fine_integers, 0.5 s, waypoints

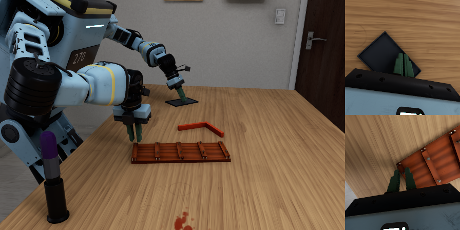R 352 -201 44, 3 21 -98, 99 -13 0, 15. L 467 360 27, 46 -11 -88, -22 -98 0, 2. Base. Camera 581 -1079 431, -11 94 -32, 99 12 1
35163,-20111,4360,-22526,-19698,-2435,1496,46682,36017,2711,29748,-3275,7456,154,0,0,0

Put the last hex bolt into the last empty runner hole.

38605,-13703,8425,-22340,-19751,-4544,1496,47243,26077,5727,27007,3155,4803,9,-1,1,0
